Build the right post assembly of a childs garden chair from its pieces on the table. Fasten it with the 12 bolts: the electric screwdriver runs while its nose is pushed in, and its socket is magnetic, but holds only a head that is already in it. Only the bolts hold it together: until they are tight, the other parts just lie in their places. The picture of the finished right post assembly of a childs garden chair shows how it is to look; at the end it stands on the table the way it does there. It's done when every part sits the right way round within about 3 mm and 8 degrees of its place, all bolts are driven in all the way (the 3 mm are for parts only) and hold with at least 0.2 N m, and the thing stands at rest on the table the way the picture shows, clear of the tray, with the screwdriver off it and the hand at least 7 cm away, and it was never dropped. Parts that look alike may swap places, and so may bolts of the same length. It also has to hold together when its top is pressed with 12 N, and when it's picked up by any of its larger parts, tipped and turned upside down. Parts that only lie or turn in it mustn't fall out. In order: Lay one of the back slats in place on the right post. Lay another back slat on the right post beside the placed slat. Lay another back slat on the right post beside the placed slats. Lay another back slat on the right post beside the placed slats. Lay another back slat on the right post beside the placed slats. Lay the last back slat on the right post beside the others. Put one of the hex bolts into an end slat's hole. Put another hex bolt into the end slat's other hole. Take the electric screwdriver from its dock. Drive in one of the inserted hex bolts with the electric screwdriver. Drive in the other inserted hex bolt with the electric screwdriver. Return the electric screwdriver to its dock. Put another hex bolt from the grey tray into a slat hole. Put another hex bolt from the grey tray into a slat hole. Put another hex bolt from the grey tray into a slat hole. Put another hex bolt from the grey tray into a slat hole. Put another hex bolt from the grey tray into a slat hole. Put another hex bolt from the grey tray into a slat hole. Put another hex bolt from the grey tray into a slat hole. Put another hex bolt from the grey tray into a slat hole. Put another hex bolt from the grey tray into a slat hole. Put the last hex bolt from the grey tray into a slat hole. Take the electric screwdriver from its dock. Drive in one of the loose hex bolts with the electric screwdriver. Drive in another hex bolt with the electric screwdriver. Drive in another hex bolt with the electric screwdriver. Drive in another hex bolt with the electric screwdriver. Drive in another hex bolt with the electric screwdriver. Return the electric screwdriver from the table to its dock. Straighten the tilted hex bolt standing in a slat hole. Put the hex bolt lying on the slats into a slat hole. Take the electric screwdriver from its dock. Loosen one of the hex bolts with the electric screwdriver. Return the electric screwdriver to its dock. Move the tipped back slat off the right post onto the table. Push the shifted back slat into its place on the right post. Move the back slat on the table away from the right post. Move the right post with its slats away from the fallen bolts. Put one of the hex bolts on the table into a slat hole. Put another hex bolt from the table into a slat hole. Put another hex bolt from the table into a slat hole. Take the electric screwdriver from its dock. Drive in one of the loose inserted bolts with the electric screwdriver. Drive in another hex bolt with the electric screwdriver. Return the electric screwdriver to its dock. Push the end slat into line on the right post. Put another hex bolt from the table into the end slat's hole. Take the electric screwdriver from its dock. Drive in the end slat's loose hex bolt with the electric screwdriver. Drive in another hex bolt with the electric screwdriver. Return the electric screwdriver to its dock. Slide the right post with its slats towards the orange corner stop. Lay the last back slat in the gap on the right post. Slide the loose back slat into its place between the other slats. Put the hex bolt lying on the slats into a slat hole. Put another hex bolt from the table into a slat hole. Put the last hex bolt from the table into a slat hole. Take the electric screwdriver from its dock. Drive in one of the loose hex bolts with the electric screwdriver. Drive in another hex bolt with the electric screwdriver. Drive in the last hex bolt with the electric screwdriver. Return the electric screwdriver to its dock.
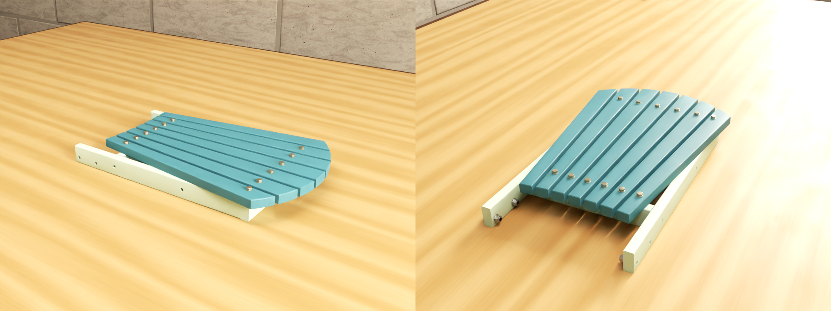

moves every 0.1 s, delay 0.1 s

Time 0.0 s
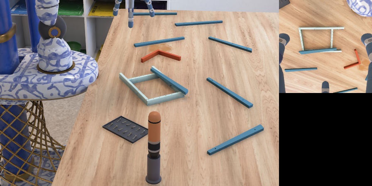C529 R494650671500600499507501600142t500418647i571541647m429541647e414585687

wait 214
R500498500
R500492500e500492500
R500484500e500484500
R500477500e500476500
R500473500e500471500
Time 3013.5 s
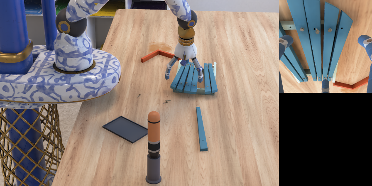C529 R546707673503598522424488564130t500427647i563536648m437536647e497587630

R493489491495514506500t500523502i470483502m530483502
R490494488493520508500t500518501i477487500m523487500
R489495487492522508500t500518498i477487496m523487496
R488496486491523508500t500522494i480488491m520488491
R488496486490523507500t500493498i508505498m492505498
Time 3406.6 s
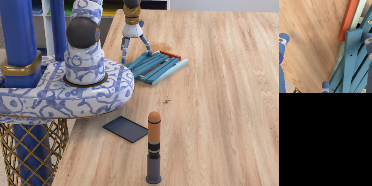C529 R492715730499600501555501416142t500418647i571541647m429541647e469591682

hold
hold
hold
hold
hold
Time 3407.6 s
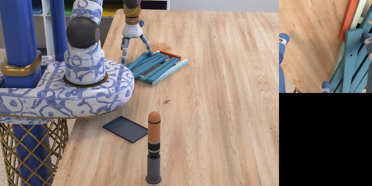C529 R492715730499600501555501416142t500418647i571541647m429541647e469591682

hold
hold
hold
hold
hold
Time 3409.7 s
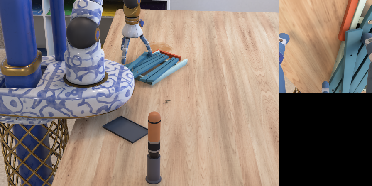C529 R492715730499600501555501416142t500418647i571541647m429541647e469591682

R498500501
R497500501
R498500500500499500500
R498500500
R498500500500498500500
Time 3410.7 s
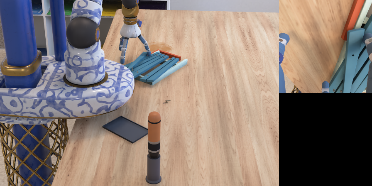C529 R490715730500600501558501418142t500418647i571541646m429541647e468591682

R498500500500498500500
R498500500
R498500500500498500500
R498500500
R498500500500498500500
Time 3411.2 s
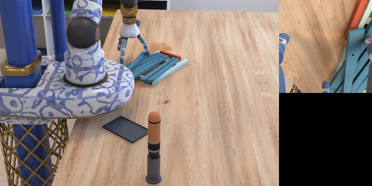C529 R489715730500600501560501420142t500418647i571541646m429541647e467591682

R498500500
R498499500500498500500
R498499500
R498500500500498500500
R498500499
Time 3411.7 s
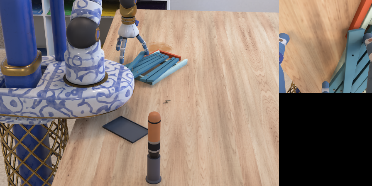C529 R488715730500600501563501422142t500418647i571541646m429541647e467591682

R498500499500498500500
R498500500
R498500500500498500500
R498500499
R498499499500498500500
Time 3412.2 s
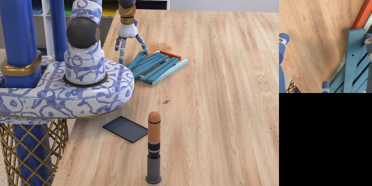C529 R487715730500600501565501424142t500418647i571541646m429541647e467591681

R498499500
R498500500500498500500
R498500500
R498500500
hold
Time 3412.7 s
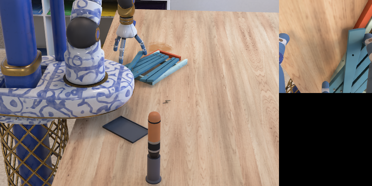C529 R486715730500600501567500426142t500418647i571541646m429541647e466590681

hold
hold
hold
hold
hold
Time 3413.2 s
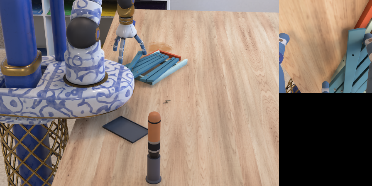C529 R486715730500600501567500426142t500418647i571541646m429541647e466590681

hold
hold
hold
hold
hold
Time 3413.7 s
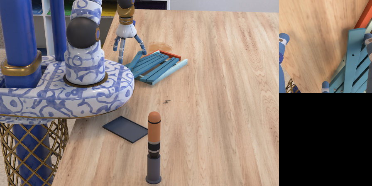C529 R486715730500600501567501426142t500418647i571541646m429541647e466590681

hold
hold
hold
hold
hold
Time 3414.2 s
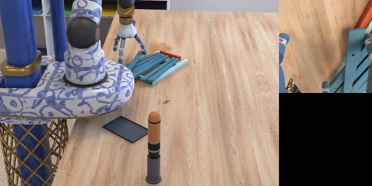C529 R486715730500600501567501426142t500418647i571541646m429541647e466590681

hold
hold
hold
hold
hold
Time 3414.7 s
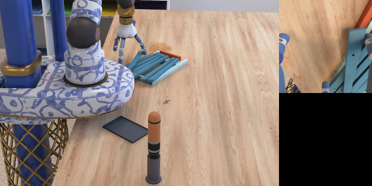C529 R486715730500600501567501426142t500418647i571541646m429541647e466590681

hold
hold
Ri500499501
hold
hold
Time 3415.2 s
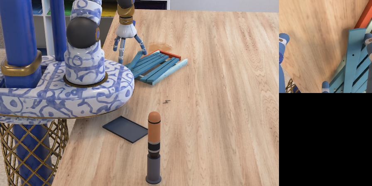C529 R486715730500600501567500426142t500418647i572541647m429541647e466590681

Ri499499500
hold
Ri499499500
hold
hold
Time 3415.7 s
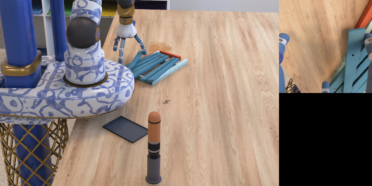C529 R486715730500600501567501426142t500418647i571541647m429541647e466590681

hold
Ri499500500
Ri500501500
hold
hold
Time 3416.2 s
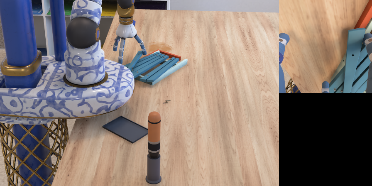C529 R486715730500600501567501426142t500418647i571541646m429541647e466590681

Ri500499500
hold
hold
hold
hold
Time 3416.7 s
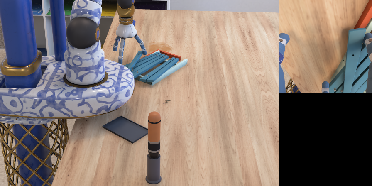C529 R486715730500600501567501426142t500418647i571541646m429541647e466590681

hold
Ri499499501
hold
hold
hold
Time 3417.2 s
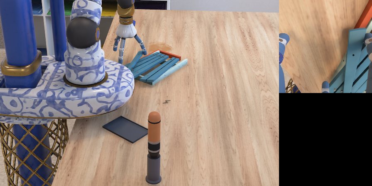C529 R486715730500600501567501426142t500418647i572542646m429541647e466590681

hold
hold
Ri498499501
hold
hold
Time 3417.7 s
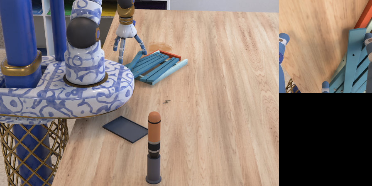C529 R486715730500600501567500426142t500418647i572542647m429541647e466590681

Ri498498501
hold
Ri498498500
hold
hold
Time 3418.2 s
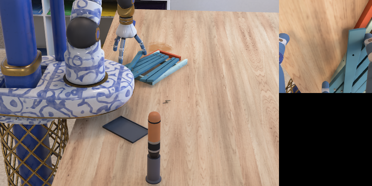C529 R486715730500600501567500426142t500418647i571541647m429541647e466590681

hold
hold
hold
hold
hold
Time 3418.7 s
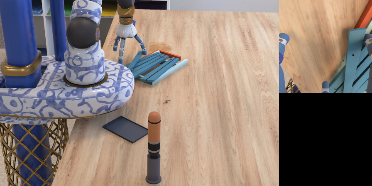C529 R486715730500600501567501426142t500418647i571541646m429541647e466590681

Ri499498502
hold
hold
hold
hold
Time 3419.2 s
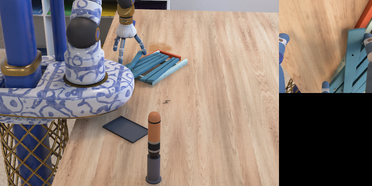C529 R486715730500600501567500426142t500418647i571540647m429541647e466590681

Ri499499500
Ri500500499
Ri501501499
hold
hold
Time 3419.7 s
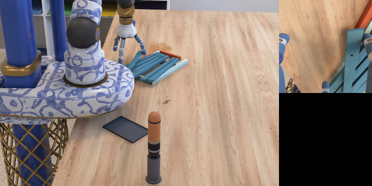C529 R486715730500600501567501426142t500418647i570540647m429541647e466590681

hold
hold
hold
hold
hold
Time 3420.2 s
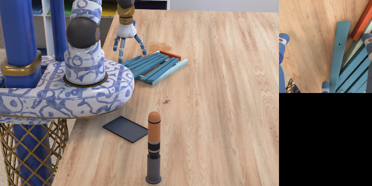C529 R486715730500600501567501426142t500418647i571541647m429540647e466590681

hold
Rm500501500
hold
hold
Rm500501499
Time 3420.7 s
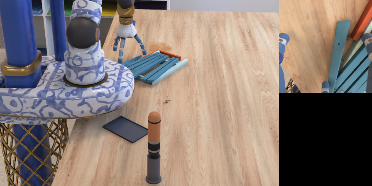C529 R486715730500600501567501426142t500418647i571541647m429541647e466590681

hold
hold
hold
hold
Rm500501500
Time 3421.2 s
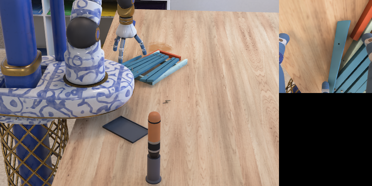C529 R486715730500600501567501426142t500418647i571541647m429541646e466590681

hold
hold
hold
hold
hold
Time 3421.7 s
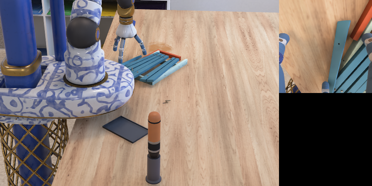C529 R486715730500600501567501426142t500418647i571541647m429541646e466590681

hold
Rm500501501
hold
hold
hold
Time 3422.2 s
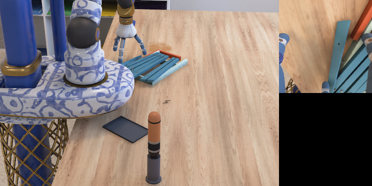C529 R486715730500600501567501426142t500418647i571541647m428541647e466590681

hold
hold
Rm501501499
hold
hold
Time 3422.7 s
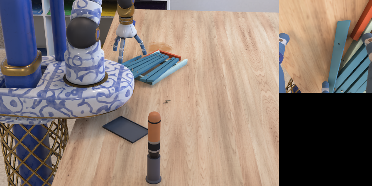C529 R486715730500600500567500426142t500418647i571541647m429541647e466590681

hold
hold
Rm500501500
hold
hold
